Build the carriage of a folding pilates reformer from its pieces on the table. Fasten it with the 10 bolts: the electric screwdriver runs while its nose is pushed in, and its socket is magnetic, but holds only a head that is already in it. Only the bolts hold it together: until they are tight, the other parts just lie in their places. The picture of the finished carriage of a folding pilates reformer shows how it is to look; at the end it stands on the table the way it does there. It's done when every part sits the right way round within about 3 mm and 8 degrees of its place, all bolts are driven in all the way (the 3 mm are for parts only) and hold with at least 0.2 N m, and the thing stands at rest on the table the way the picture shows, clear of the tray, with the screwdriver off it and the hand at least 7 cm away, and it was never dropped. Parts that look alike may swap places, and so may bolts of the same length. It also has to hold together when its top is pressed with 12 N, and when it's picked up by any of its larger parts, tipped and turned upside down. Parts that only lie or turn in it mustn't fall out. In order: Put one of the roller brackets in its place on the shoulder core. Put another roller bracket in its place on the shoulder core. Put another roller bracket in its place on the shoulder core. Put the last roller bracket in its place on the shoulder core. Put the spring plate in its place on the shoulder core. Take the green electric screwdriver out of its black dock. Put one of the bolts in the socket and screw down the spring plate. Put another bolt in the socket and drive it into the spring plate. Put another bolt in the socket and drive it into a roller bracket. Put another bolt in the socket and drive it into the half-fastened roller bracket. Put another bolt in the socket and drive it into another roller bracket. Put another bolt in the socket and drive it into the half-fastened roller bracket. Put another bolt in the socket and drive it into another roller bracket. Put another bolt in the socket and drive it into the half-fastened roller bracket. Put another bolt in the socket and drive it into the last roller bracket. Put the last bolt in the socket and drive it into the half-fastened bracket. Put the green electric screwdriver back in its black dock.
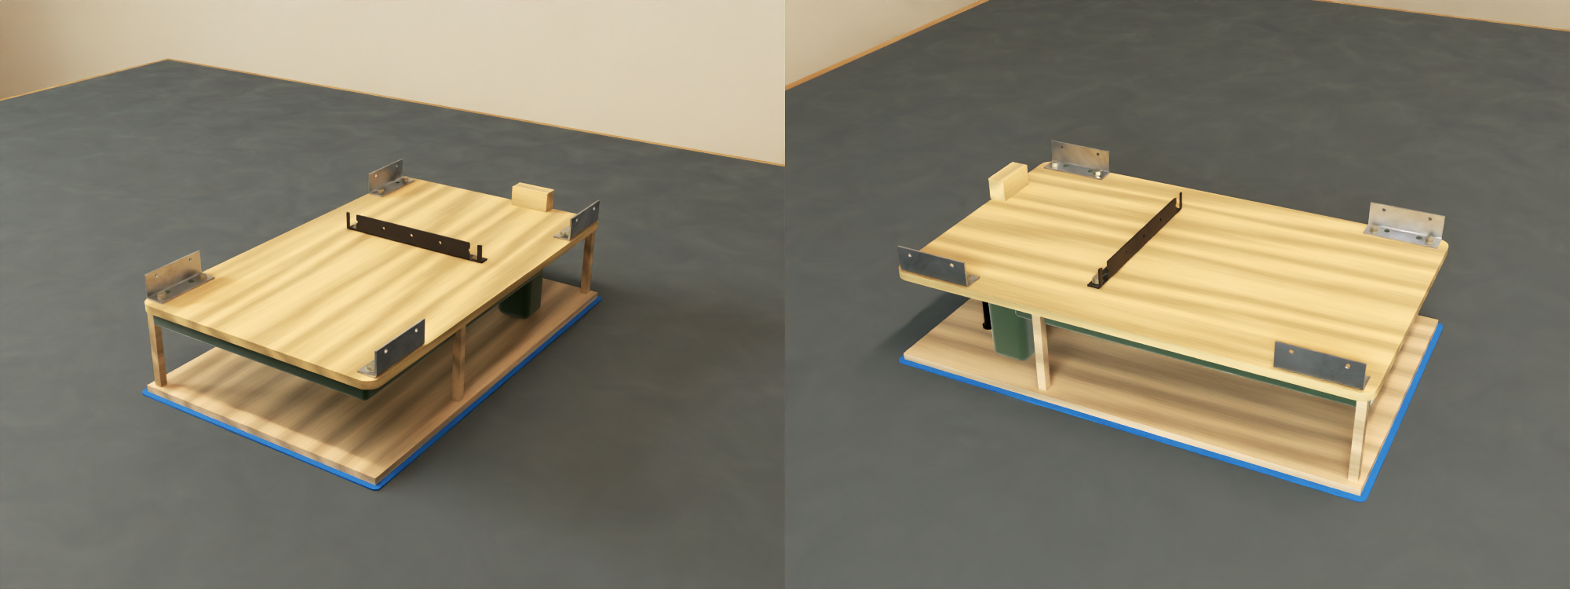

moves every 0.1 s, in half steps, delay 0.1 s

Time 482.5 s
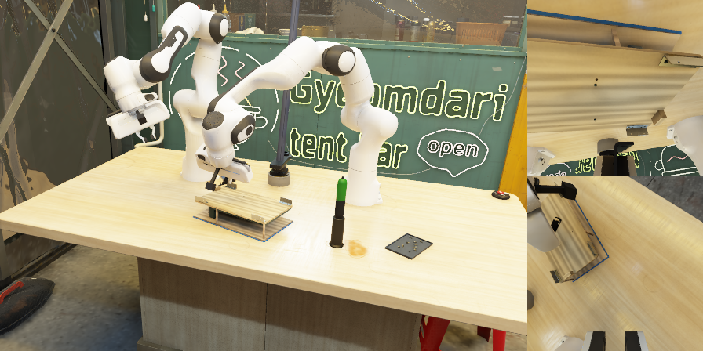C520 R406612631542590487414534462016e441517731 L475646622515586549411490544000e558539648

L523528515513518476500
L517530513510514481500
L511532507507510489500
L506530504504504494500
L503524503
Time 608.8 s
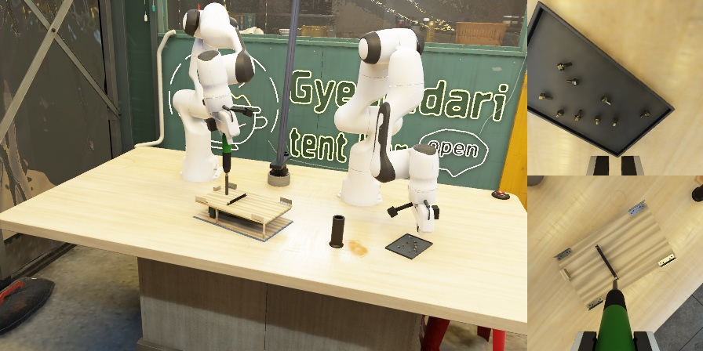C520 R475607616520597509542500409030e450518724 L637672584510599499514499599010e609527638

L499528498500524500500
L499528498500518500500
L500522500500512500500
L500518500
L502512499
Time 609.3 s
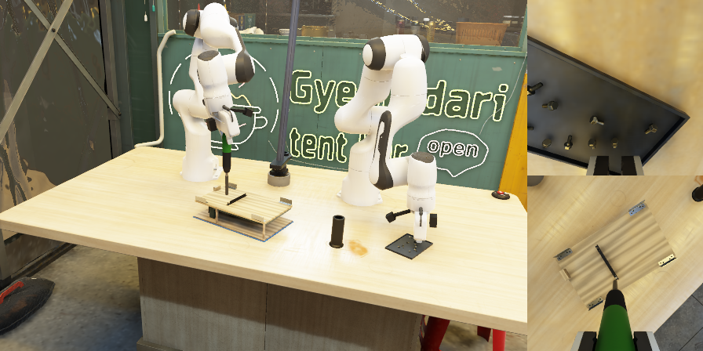C520 R475607616520597509542500409030e450518724 L637679584510599498531499595010e611531631

hold
L503502501
L501504502
hold
hold
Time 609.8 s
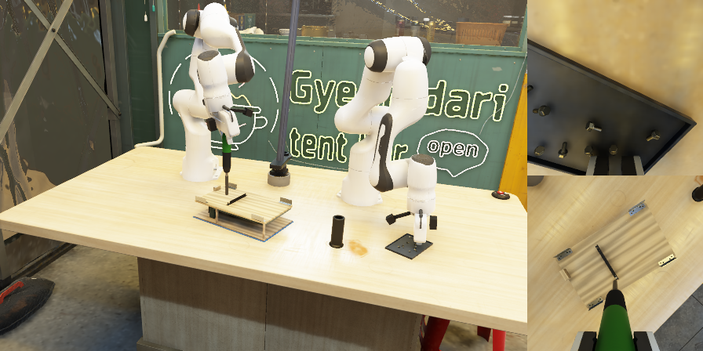C520 R475607616520597509542500409030e450518724 L637680584510599498531499595010e612532629

L499502498
hold
L500502500
hold
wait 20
L500500500500500500490
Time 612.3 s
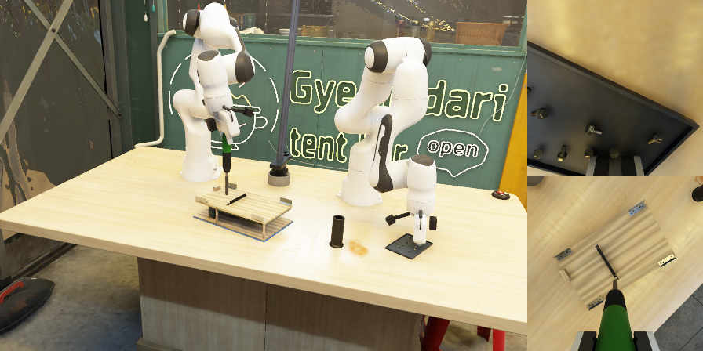C520 R475607616520597509542500409030e450518724 L637681584510599498531499595010e612533628

hold
hold
hold
hold
hold
hold
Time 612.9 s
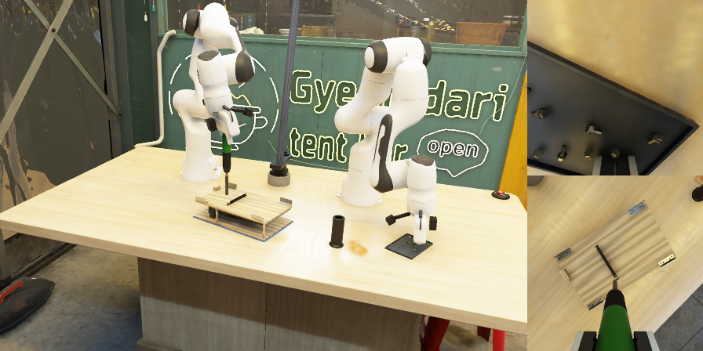C520 R475607616520597509542500409030e450518724 L637681584510599498531499595002e612533628

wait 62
R499498496499502498500 L500496500
R498496488499506496500 L499490498
R498494477499510492500 L493482498
R497494469500514489500 L486476497501500504500
R497494456499518485500 L476466492502498506500
R499492445500522483500 L463458486502498510500
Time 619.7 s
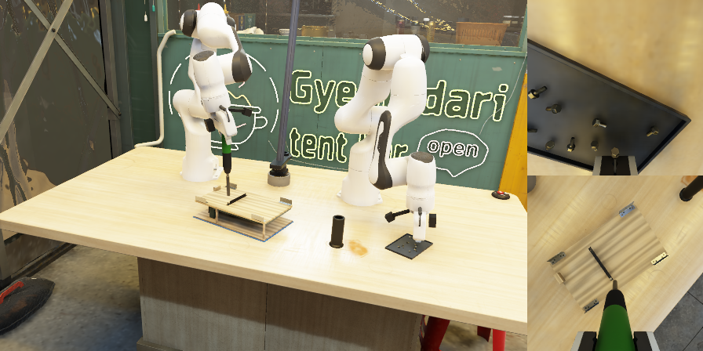C520 R474606612526596508535498406030e447518721 L636677584509600498531499595002e612530632

R502488435501526480500 L446452481502498512500
R508488427501528478500 L435448479504498516500
R509486420500528477500 L422448473504496518500
R515486418502526476500 L417450470503496520500
R524482415503524478500e443528431 L413450472503496520500
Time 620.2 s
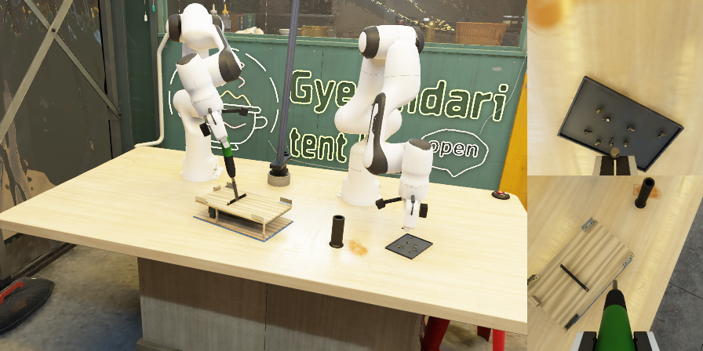C520 R476604595543590501512495401030e435521706 L621665578498600500528501596002e610523645

R533480416503522480500 L413448476503496520500
R537482419502520482500 L412448479506498521500
R539486426501516485500 L410448481506498521500
R540494439500512487500 L409450484504496522500
R536498453500508489500 L407452489503496520500
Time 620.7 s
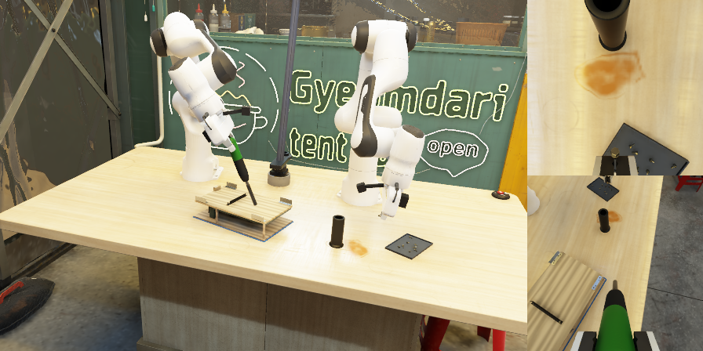C520 R484600573557582494492499400030e424530688 L598652572481598503524502597002e606520654

R532504469500506494500 L407462489505496519500
R525506480499504496500 L404472488506498521500
R516504490 L405486490506498521500
R507504495 L404496492504498522500
L402506493504496522500
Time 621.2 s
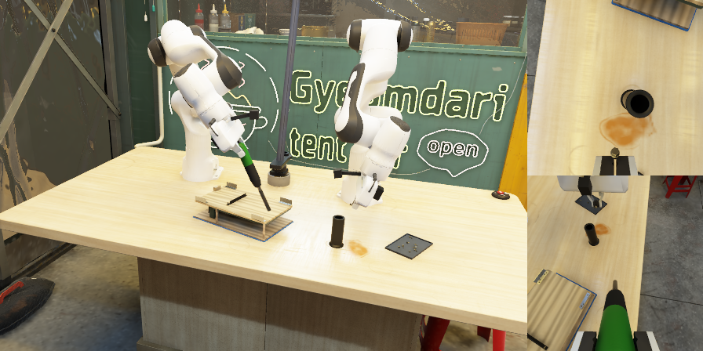C520 R491601565561579492487500401030e424535680 L573643569463593505520502598002e602520656

L401514491506496521500
L400518489506496521500
L398520488506496521500
L397520486505496519500
L398520484505496519500
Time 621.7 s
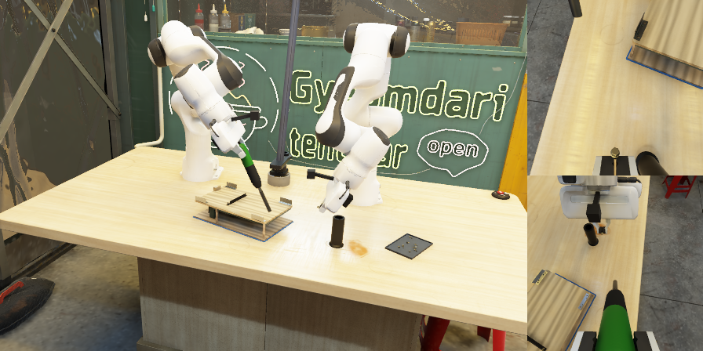C520 R491602565561579491487499401030e424535680 L547646566447584508516501599002e597524645

L402520482505496519500
L409522484504498518500
L421520488503498514500
L436516493502498510500
L452512496500498506500
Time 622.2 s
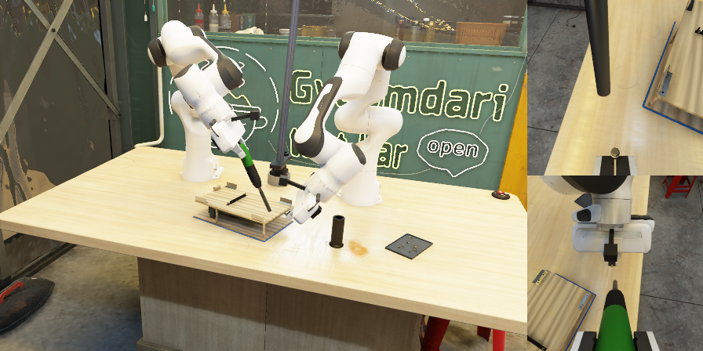C520 R491602565561579491487499401030e424535680 L523650562434575510515499599002e591531633

L466512500
L479510501
L489506500
hold
L500502500
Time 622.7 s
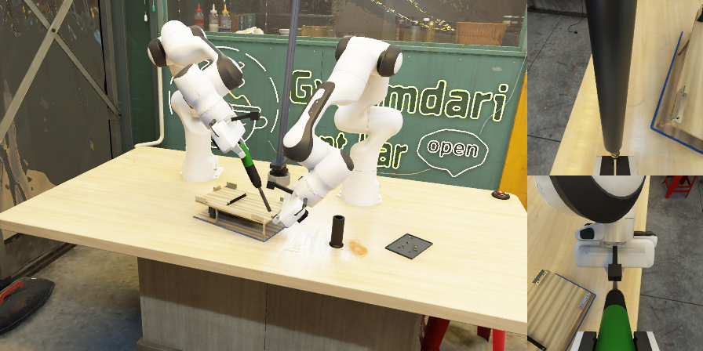C520 R491602565561579491487499401030e424535680 L514653562432573510514500599002e588535629

hold
hold
L500500500
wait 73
R500500500502504499500
R502502499504508499500
R502504499508516497500
R502506499510522498500
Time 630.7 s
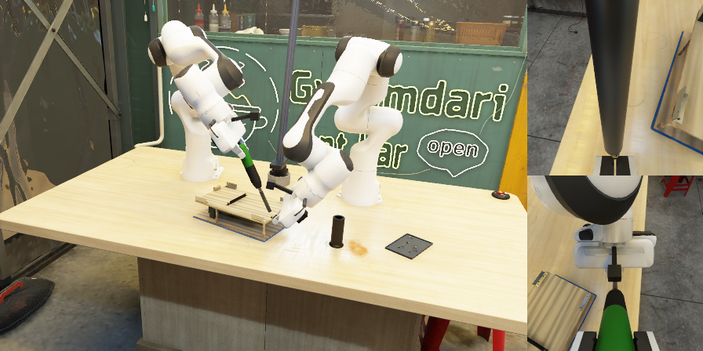C520 R491602565561579491484501401030e424535680 L514653562432573510514499599002e588535629

R502508499512526498500
R502510499512528498500
R499510498512524498500
R503506501508518499500
R502506499504512501500
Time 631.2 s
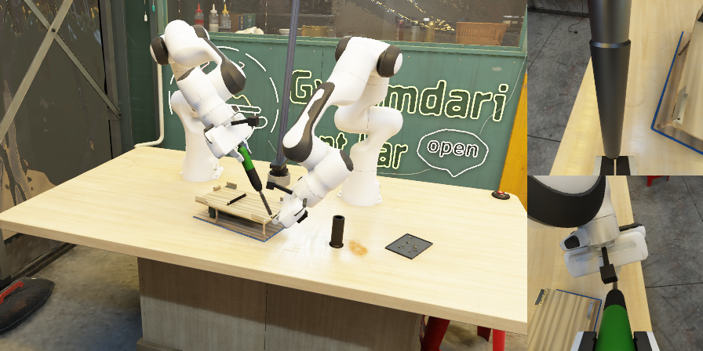C520 R492604565560579486464511407030e426534681 L514653562432573510514499599002e588535629

R502504499 L500498500
R500504500502502499500
hold
R502500499
R501502497500498500500
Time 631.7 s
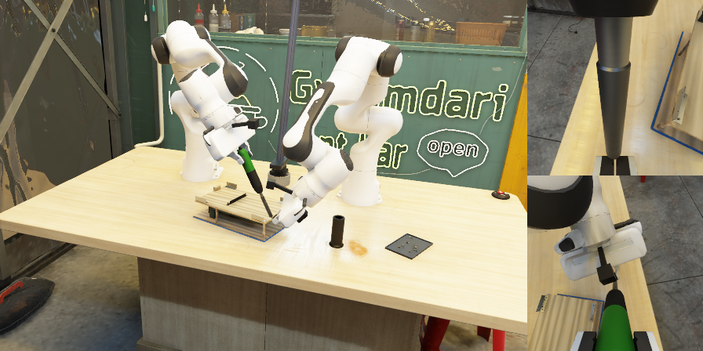C520 R492606565559579484457514411030e427534681 L514653562432573510514499599002e588535629

R502502499496492501500
R503500501494488500500 L500500500
hold
R501500504502502499500
R499500503506512498500
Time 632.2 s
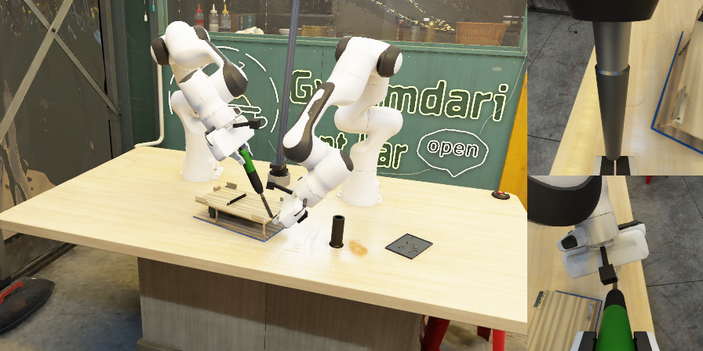C520 R493606565559579485462511408030e427535680 L514653562432573510514499599002e588535629

R497500499508518497500
R499500496508516499500
R501498496
R502498499498498501500
R500498500494488500500
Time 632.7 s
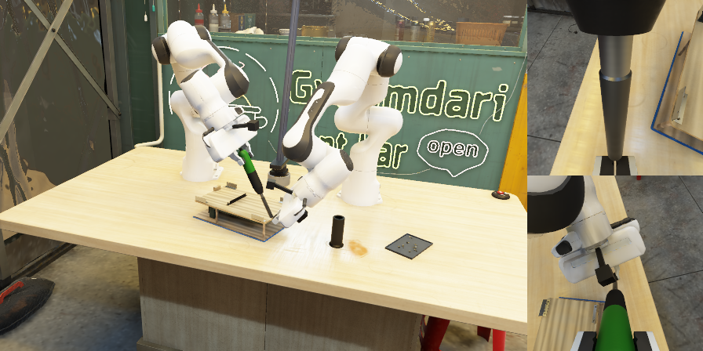C520 R493606565558580484452517414030e428534681 L514653562432573510514500599002e588535629

R501498502491484499500
R500498500491484499500
R500498500
R499498498500502500500
R499500498504512499500
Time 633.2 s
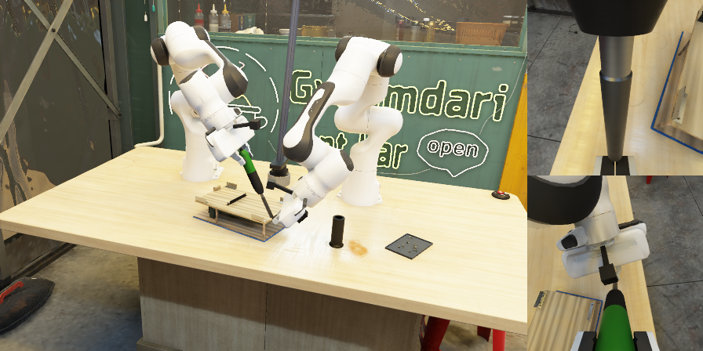C520 R493607565559579486462512408030e427535680 L514653562432573510514499599001e588535629

R500500500506518498500
R500500500506516498500
R500498500504512501500
hold
hold
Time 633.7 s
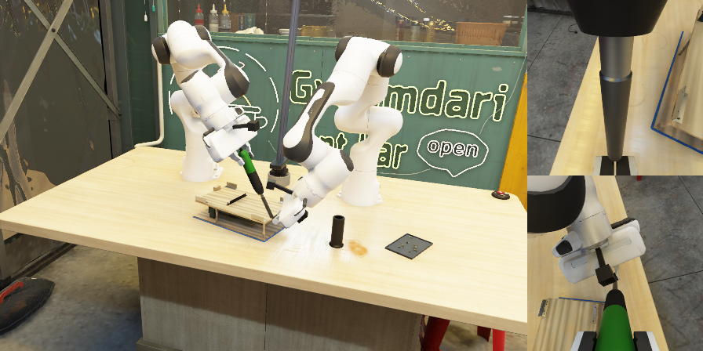C520 R493607565558580483452517414030e428534681 L514653562432573510514499599002e588535629

hold
hold
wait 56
L500500500501500502514
L500500500501500502508
hold
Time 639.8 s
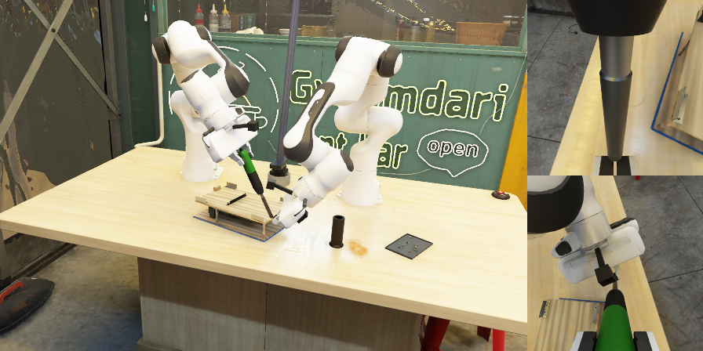C520 R493607565558580483451517414030e428534681 L514653562432572510514499599010e588535629

hold
hold
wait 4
R498496501 L503500501
L506498500
R499494509501500502500 L517496500499500498500
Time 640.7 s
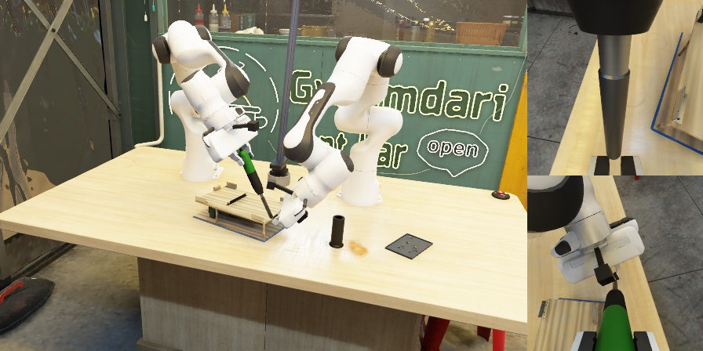C520 R493607565558580483451517414030e428534681 L514653562432572510514499599009e589535629

R501492521501500504500 L526494501
R505490537501500508500 L539488503496502495500
R510492552502500512500 L551484505494504494500
R517494570502500516500 L568480512492508490500
R520496584503500520500 L580480516491510486500
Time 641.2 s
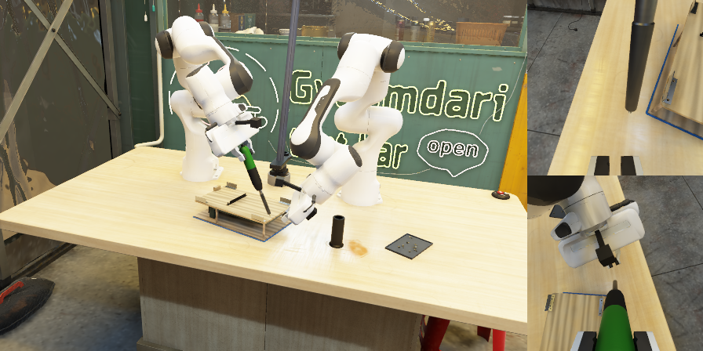C520 R493605572553583483450515415030e431529687 L522651562434575509515502599009e591531633

R523500598504502522500 L589478517488512483500
R521502605504502524500 L596484519485514482500
R515502607504500522500 L600490519484516480500
R505500607505500519500 L604496516486516479500
R496502606504500518500 L603502514488518479500
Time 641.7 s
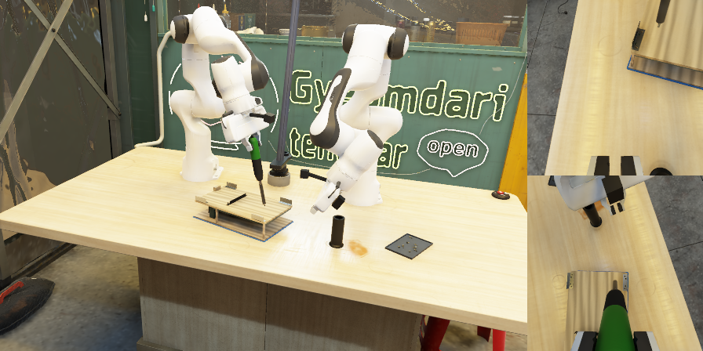C520 R498606597536592484447506416030e442520709 L546646567446584506527510596009e597523646

R489500606504500516500 L608508512487518477500
R482502604503500514500 L611512513487516477500
R478502597502500512500 L611512513487516477500
R477504585503500509500 L609512514488518479500
R481504571503500508500 L604512516490518478500
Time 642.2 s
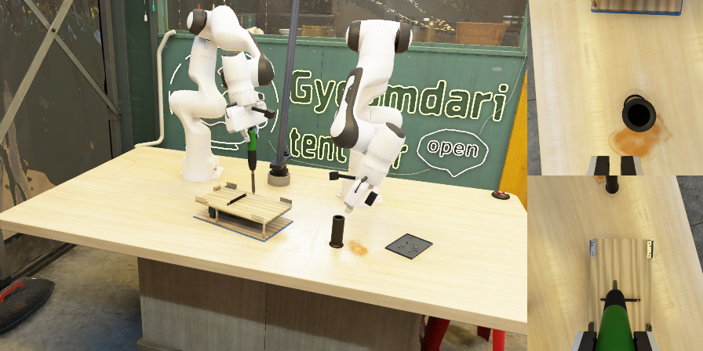C520 R495606622525596486446502416030e452519739 L572648571462592503542514590009e602520654

R485506552502500506500 L600512519490516478500
R488506536 L600510523490516478500
R490506520503500503500 L601512527493516479500
R495504510 L600516530493516479500
L598524530493516479500
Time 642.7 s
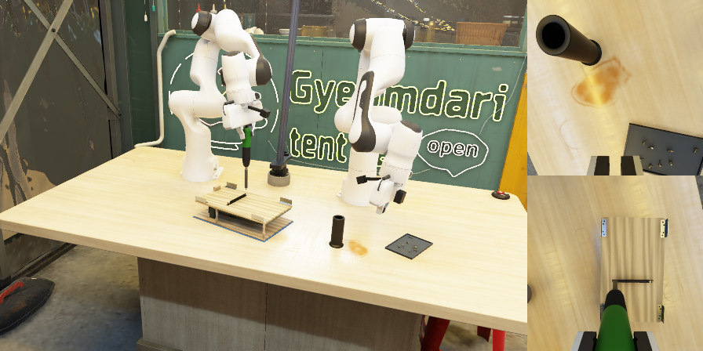C520 R491608637520597487445500416030e453522753 L602651577482598499560512579009e606519659

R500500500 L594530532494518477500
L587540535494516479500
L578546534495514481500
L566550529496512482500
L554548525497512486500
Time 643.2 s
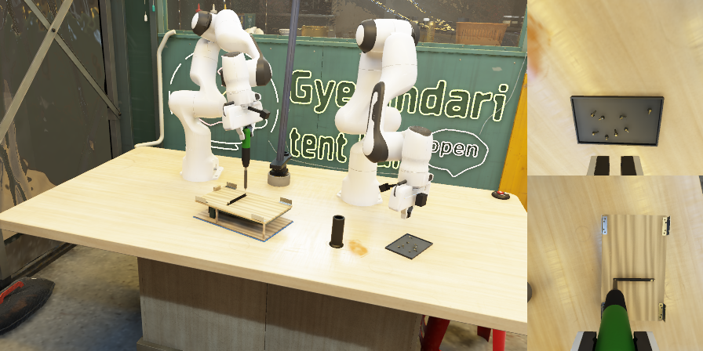C520 R490609637519597488446500416030e453522753 L625659586499600495573504568009e611520656

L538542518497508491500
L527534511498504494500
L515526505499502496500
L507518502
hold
